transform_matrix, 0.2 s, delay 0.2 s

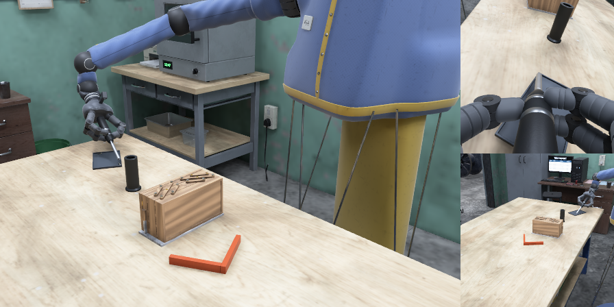R 714 -432 70, -11 86 -50, 95 24 21, 15, tips 0 -24 159, 15 15 158, -15 13 160. Base. Camera 939 1100 593, -39 -85 -37, -91 41 0
matrix: -0.296 0.949 -0.109 0.714 0.450 0.239 0.860 -0.432 0.843 0.205 -0.498 0.070; gripper: 0.015; thumb: 0.000 -0.024 0.159; index: 0.015 0.015 0.158; middle: -0.015 0.013 0.160
base: 0.000 0.000 0.000

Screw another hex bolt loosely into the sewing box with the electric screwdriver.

matrix: -0.017 0.991 -0.134 0.712 0.493 0.125 0.861 -0.432 0.870 -0.051 -0.491 0.069; gripper: 0.000; thumb: 0.000 -0.011 0.152; index: 0.015 0.007 0.154; middle: -0.015 0.003 0.154
